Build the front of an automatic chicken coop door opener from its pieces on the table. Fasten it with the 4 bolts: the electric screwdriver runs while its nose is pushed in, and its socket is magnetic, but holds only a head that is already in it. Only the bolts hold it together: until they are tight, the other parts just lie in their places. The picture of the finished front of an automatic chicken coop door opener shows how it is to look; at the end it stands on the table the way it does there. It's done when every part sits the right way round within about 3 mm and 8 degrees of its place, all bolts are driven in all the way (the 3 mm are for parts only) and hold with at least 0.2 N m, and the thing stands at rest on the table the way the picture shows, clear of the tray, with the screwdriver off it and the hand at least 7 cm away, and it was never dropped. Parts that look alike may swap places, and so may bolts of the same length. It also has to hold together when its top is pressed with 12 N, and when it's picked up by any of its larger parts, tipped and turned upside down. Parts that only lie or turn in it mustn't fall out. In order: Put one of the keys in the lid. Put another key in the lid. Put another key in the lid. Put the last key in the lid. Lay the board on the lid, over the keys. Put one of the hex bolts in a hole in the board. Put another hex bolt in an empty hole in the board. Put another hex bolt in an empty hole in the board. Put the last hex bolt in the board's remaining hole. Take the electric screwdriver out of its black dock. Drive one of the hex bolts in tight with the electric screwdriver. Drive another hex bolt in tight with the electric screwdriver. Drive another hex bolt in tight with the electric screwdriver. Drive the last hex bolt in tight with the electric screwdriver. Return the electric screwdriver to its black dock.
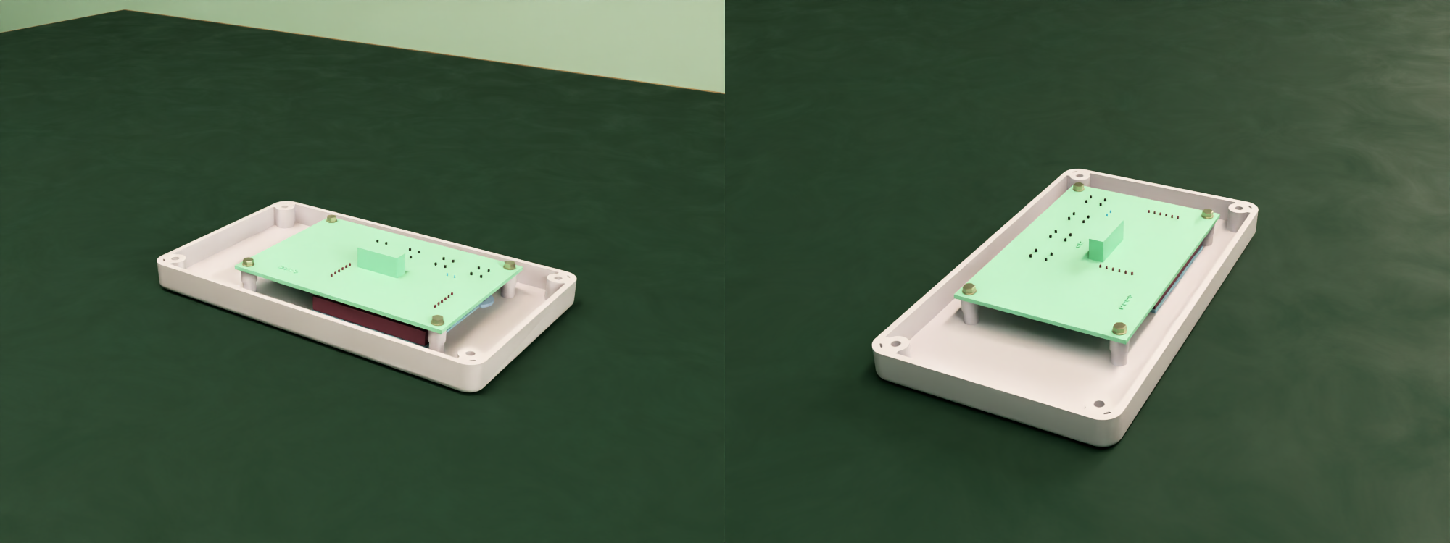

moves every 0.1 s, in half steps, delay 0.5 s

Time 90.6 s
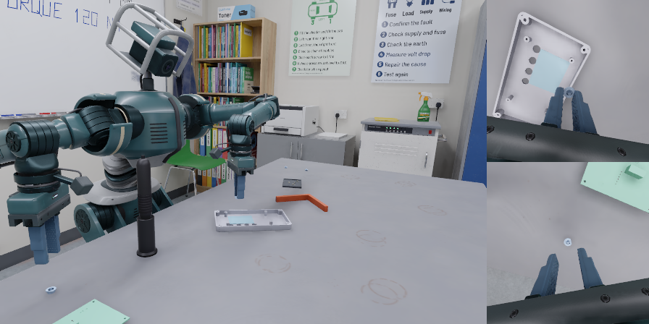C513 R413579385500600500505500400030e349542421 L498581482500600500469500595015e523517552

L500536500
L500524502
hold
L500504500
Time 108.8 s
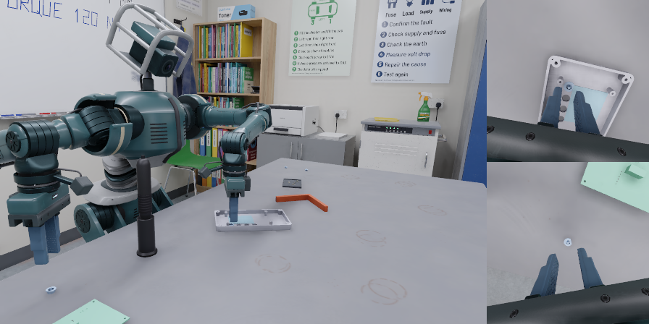C513 R413579385500600500505500400030e349542421 L495590465500600499487501599020e515524537

L532500600502438502500
L532500602502438500500e522484599
L532498600502438500500
L532498600502438500500
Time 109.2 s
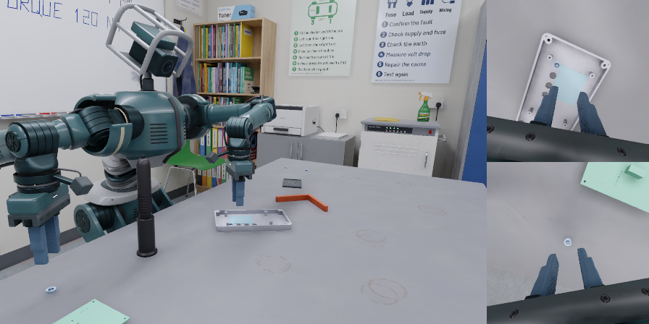C513 R413579385500600500505500400030e349542421 L499581476501600499465502594031e520518545

L532498600502438500500
L534500602500436500500
L534500600500436500500e487498609
L534502600502438500500
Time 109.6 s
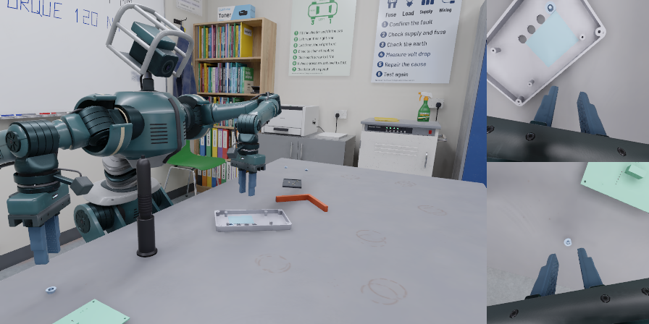C513 R413579385500600500505500400030e349542421 L506581496501600499428502569031e526515566

L534504602502440500500
L532504602502440500500
L530504602500438500500
L530502602500438500500
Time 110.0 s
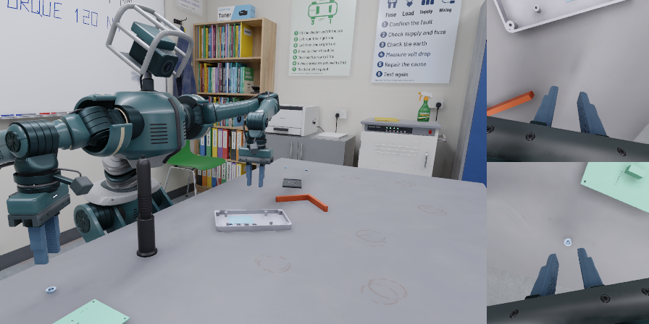C513 R413579385500600500505500400030e349542421 L513581517501600499404502529031e527514588

L530500600502438500500
L532500598502438500500
L530502596500440500500
L530502598500440500500
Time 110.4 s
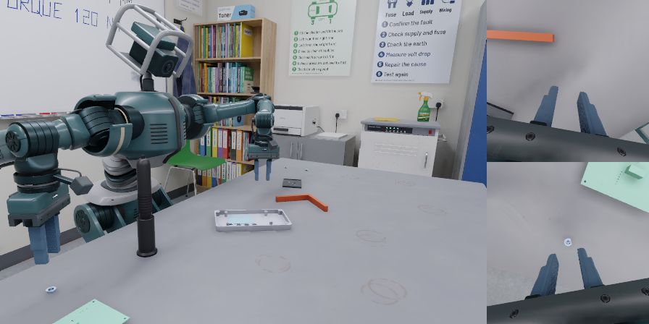C513 R413579385500600500505500400030e349542421 L521581539501600500401501484031e522516611

L534502602502438500500
L536502602502438500500
L532500600502438500500
L530500598502440500500
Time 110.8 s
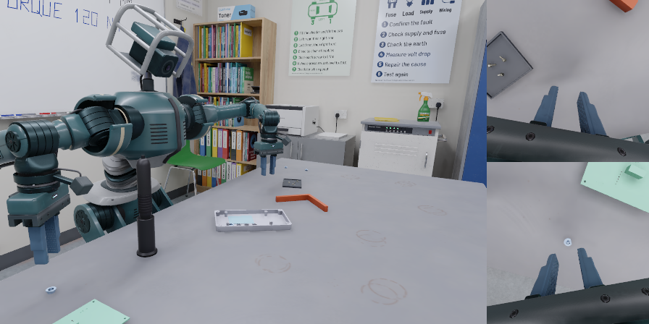C513 R413579385500600500505500400030e349542421 L528582560501600500419501442031e510521631

L532500598500440500500
L532500600500438500500e456526522
Re500500500 L532500600502438500500
L532498600502438500500e471518511
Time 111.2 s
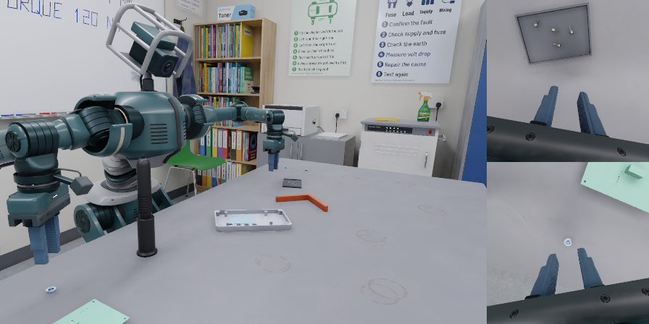C513 R413579385500600500505500400030e349542421 L536582582500600500453500412031e496527644

L532498600502440498500
L530500602500438500500
L532498602500438500500
L532500600502438500500
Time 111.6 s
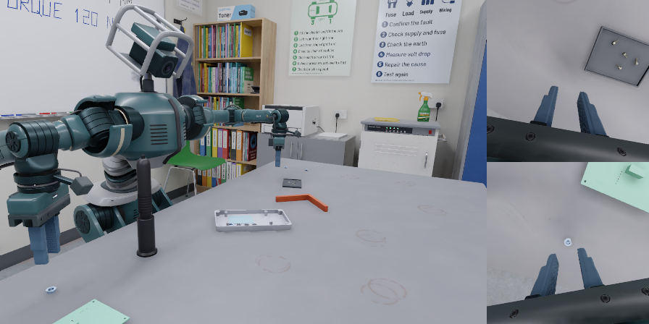C513 R413579385500600500505500400030e349543421 L542582603500600500497500400031e485532651

L532500598502440498500e506502497
L533500594502442498500
L528506579502450498500
L520516556502462500500
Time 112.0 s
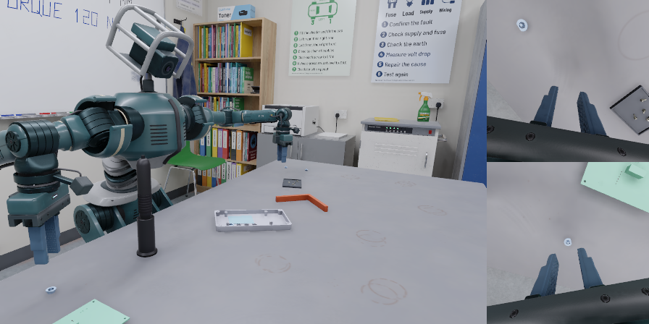C513 R413579385500600500505500400030e349543421 L550582628499600500547500412031e479535653

L513530533500478500500
L505540515
L502536504
L500528500
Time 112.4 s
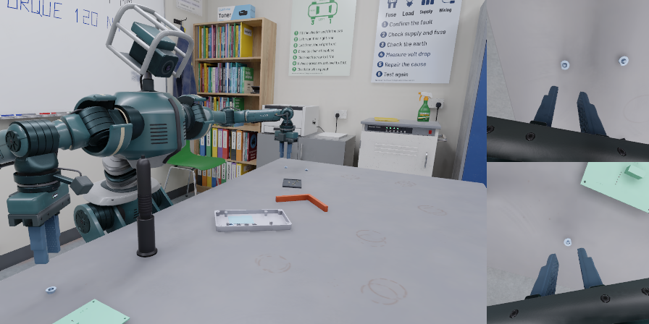C513 R413579385500600500505500400030e349542421 L556582646499600500576500436031e480535653

L502514498
hold
L500500500
hold
